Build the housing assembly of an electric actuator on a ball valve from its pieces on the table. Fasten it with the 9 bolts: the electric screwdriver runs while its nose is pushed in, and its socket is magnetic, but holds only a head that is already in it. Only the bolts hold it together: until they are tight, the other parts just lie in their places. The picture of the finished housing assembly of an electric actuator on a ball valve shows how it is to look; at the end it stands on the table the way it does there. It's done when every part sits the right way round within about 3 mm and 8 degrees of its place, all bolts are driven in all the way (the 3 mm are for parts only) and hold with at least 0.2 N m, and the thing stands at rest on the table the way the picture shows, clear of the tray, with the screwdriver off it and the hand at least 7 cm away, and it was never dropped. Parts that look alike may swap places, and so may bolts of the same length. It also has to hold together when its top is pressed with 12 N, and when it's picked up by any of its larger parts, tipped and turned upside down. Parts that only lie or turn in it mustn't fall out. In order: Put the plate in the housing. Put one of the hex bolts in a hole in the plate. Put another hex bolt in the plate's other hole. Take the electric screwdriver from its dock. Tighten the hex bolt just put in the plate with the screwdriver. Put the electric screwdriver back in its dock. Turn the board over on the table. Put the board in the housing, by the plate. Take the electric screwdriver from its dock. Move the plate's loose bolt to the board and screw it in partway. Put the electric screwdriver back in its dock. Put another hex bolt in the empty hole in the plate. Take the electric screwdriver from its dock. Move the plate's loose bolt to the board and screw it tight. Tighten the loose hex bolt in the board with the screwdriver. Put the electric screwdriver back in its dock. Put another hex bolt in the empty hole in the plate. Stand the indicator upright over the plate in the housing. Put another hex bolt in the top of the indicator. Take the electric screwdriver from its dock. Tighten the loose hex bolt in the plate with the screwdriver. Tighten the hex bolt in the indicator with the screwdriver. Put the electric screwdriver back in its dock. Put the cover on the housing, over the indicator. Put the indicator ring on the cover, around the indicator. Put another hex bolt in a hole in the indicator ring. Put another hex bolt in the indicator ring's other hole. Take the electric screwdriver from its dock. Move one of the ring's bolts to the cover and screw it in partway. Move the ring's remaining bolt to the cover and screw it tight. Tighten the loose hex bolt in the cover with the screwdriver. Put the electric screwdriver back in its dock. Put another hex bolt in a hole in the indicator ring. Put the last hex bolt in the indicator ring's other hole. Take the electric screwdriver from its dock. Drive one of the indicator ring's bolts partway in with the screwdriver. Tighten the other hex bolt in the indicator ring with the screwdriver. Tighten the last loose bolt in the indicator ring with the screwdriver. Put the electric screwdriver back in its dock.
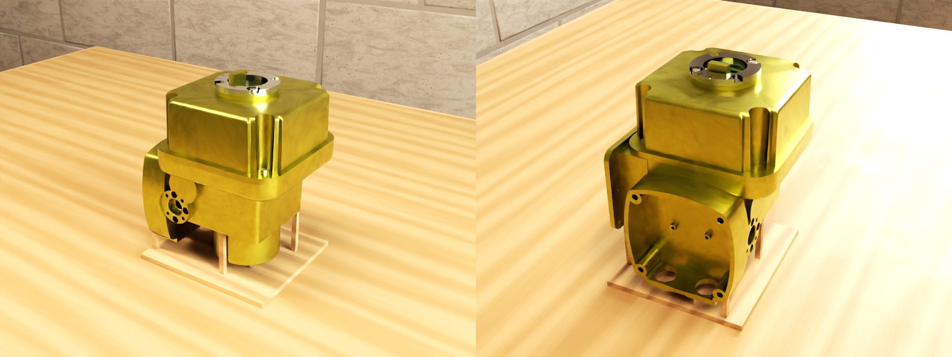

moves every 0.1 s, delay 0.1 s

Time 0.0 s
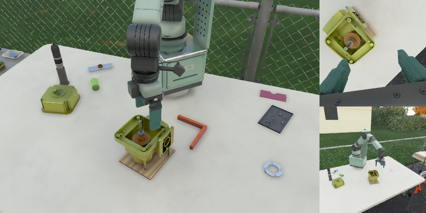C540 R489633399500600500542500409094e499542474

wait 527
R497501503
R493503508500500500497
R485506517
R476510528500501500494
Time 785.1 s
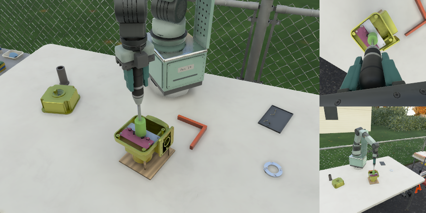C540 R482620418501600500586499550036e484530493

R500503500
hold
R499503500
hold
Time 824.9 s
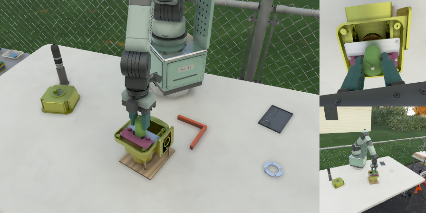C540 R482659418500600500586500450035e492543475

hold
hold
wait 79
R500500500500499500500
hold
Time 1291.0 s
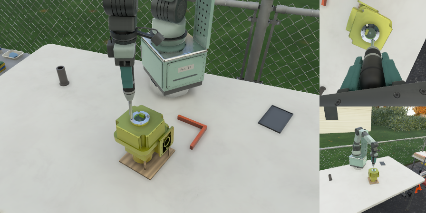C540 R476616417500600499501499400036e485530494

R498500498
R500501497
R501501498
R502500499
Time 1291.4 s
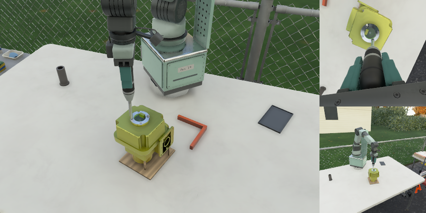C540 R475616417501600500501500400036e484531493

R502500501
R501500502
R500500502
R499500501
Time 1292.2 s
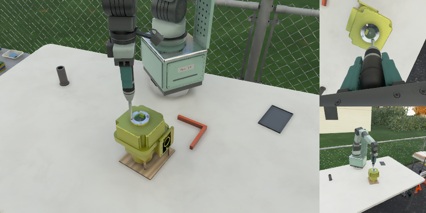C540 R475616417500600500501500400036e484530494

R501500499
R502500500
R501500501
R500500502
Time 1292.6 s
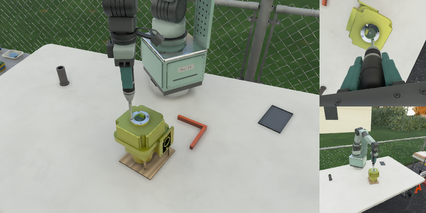C540 R476616417500600500501500400036e485530493

R499500501
R499500500
hold
R499500499
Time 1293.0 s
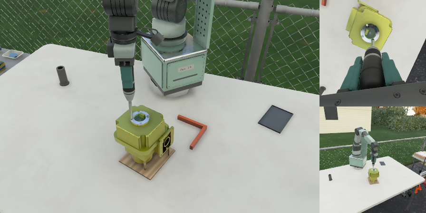C540 R476616417500600500501500400036e485530494

hold
R500501499
R501500500
hold
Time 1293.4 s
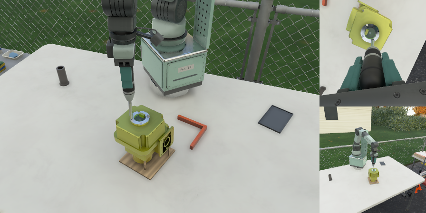C540 R476616417500600500501500400036e484530493

hold
hold
hold
hold
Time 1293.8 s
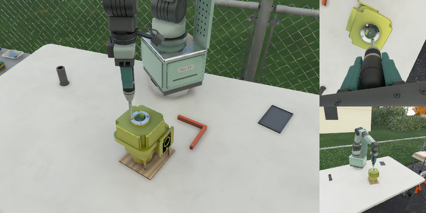C540 R476616417500600500501500400036e485530494

hold
hold
hold
hold
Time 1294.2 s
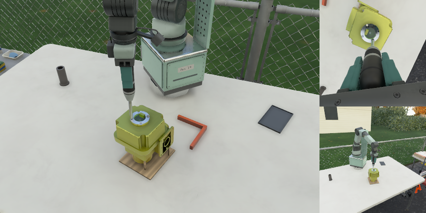C540 R476616417500600500501500400036e485530494

Re519497496
hold
R500500500
hold
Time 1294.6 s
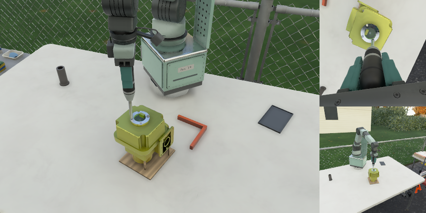C540 R476616417500600500501500400036e489529493

hold
hold
hold
hold
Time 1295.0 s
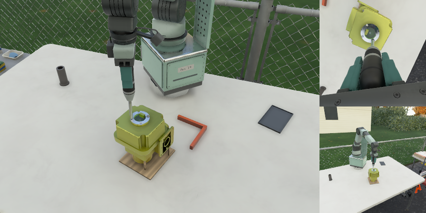C540 R476616417500600500501500400036e489529493

hold
hold
hold
hold
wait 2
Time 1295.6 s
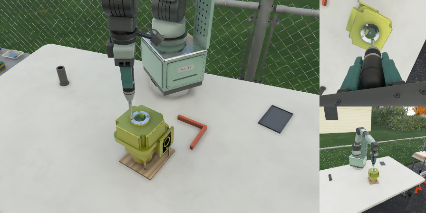C540 R476616417500600500501500400036e489529493

hold
hold
hold
hold
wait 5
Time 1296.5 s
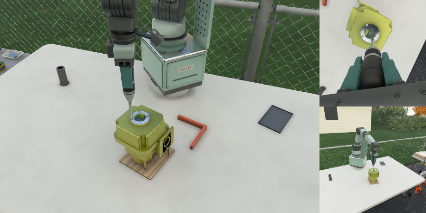C540 R476616417500600500501500400036e489529493

hold
hold
hold
hold
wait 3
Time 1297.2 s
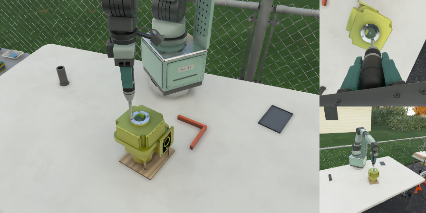C540 R476616417500600500501500400036e489529493

hold
hold
hold
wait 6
R500501500
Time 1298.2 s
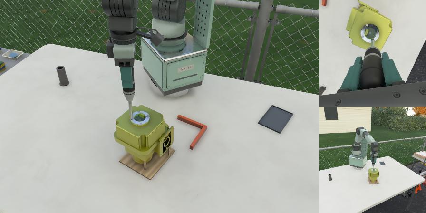C540 R476616417500600500501500400036e489529493

R500502500
R500503500
hold
hold
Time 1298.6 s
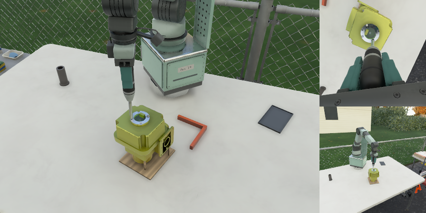C540 R476616417500600500501500400036e489530493

R500503500
hold
hold
hold
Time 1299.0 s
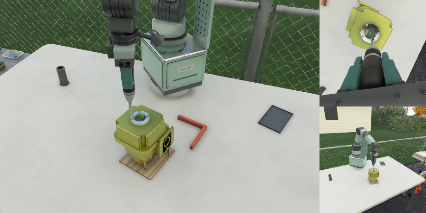C540 R476616417500600500501500400036e489530493

R500503500
hold
hold
hold
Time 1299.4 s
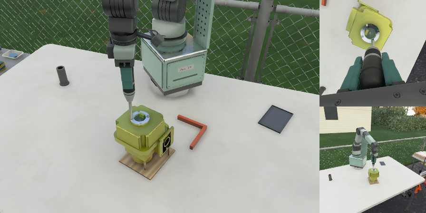C540 R476616417500600500501500400036e489530492

R500503500
hold
hold
R500503500
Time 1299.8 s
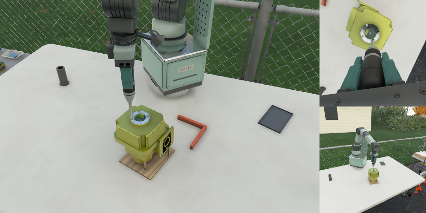C540 R476616417500600500501500400036e489530492

hold
hold
R500503500
hold
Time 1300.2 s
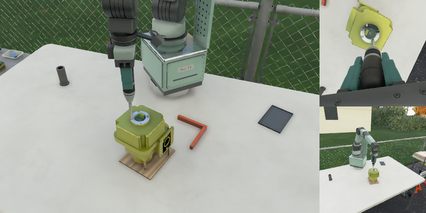C540 R476617417500600500501500400036e489530492

hold
hold
hold
Re506500498
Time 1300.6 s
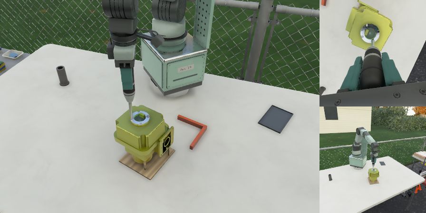C540 R476617417500600500501500400036e489530492

hold
R500502500
R499500500
R499496500
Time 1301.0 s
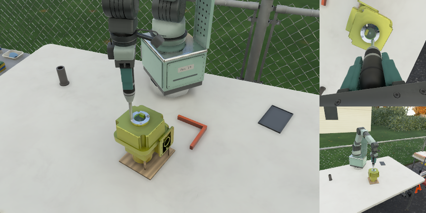C540 R476617417500600500501500400036e491530492

R500491500
R500485500
R500484500
R500489500
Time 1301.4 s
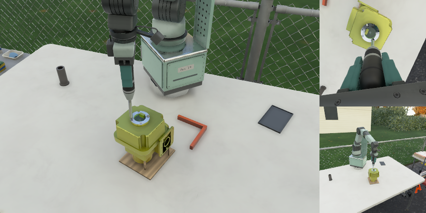C540 R476614417500600500501500400036e491529493

hold
hold
hold
hold
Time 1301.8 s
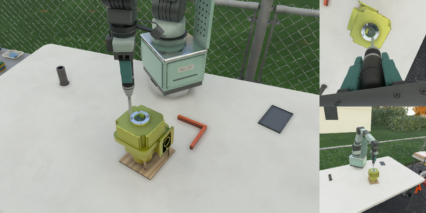C540 R476611417500600500501500400036e491528494

hold
hold
hold
hold
hold
hold
R500498500
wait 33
R500499500500501500500
R501499500500503500500
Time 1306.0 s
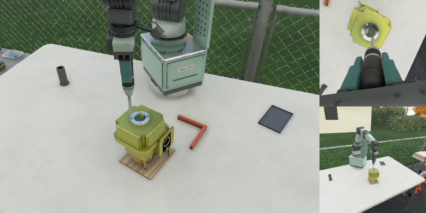C540 R476611417500600500501500400036e491528494

R502499501500506500500
R504498501500510500500
R506498502500515500500
R507498502500518500500
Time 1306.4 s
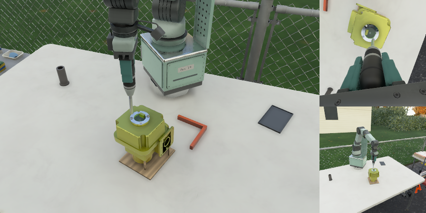C540 R477611417500600500489500401036e492528494

R508498502500519500500
R508497502500519500500
R508497502500519500500
R507497502500519500500
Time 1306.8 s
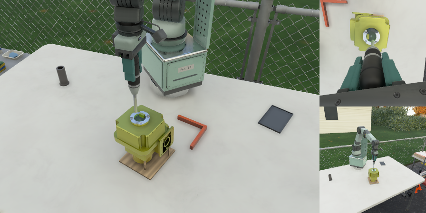C540 R480610418500600500463500407036e495527494

R507498502500519500500
R506498502500519500500
R507497502500520500500
R508497502500520500500
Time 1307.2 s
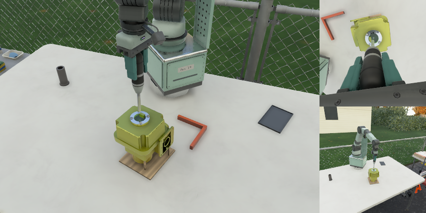C540 R483610419500600500439500421036e497526495

R508497502500519500500
R507497501500519500500
R506497501500519500500
R506498501500517500500
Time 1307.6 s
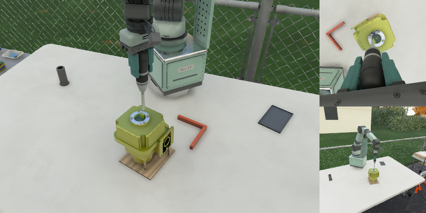C540 R486609419500600500419500441036e500526496

R505498502500514500500
R504498502500510500500
R503498501500506500500
hold
